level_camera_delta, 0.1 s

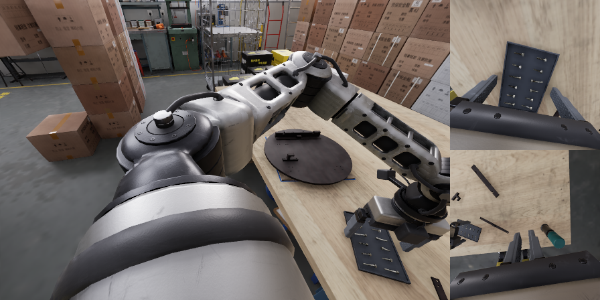R 470 163 -159, 17 98 6, 33 0 -94, 16. L 361 432 188, 1 100 0, 96 -1 -27, 110. Base. Head 75 40. Camera 456, 0 64 77, 100 0 0

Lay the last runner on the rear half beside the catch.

L500481498500505500500 B500500500
